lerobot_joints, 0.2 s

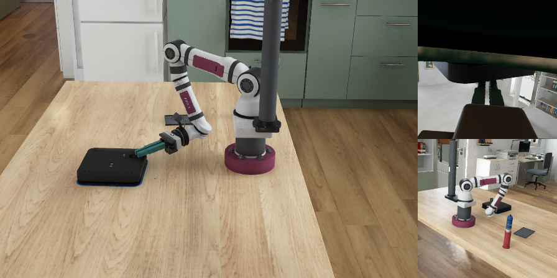R joints 31 74 134 76 116 -64, 365 33 52, 82 55 -13, -56 83 0, 6. Camera 144 1802 893, 0 -91 -41, -100 0 1
{"j1.pos": 31.2, "j2.pos": 73.8, "j3.pos": 133.9, "j4.pos": 76.3, "j5.pos": 116.1, "j6.pos": -63.8, "grip.pos": 8}

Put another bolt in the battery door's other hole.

{"j1.pos": 31.3, "j2.pos": 74.1, "j3.pos": 133.7, "j4.pos": 76.3, "j5.pos": 115.9, "j6.pos": -63.7, "grip.pos": 0}
